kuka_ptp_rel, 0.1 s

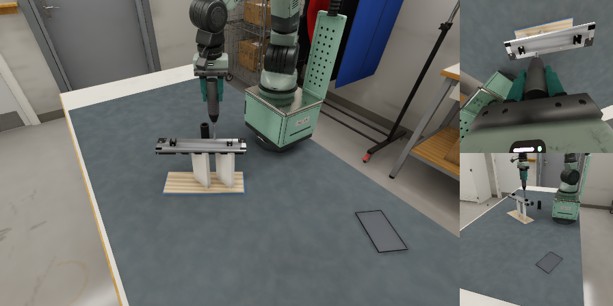R joints -36 9 -24 117 5 56 133, 363 62 1120, -1 0 -100, 84 -55 -1, 37. Camera 703 676 1482, -42 -64 -65, -84 55 0

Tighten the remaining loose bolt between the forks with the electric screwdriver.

PTP_REL {A1 0.07, A2 0.12, A3 -0.02, A4 -0.09, A5 0.06, A6 -0.01, A7 -0.11}
GRIP(27.2)
